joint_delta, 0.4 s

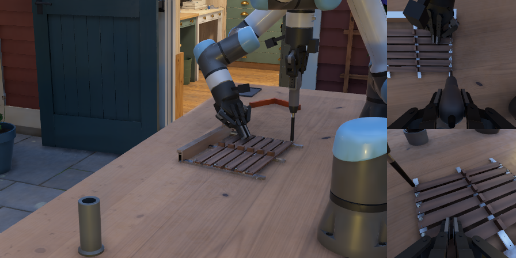R joints 16 27 106 103 63 38, 433 -58 38, -56 33 -76, 50 86 0, 6. L joints 52 12 100 111 90 44, 294 -94 195, 0 1 -100, -14 -99 -1, 34. Camera 13 1418 513, 35 -89 -29, -93 -37 1

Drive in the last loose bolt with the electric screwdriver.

R501502503506500501502 L496492510503498496490
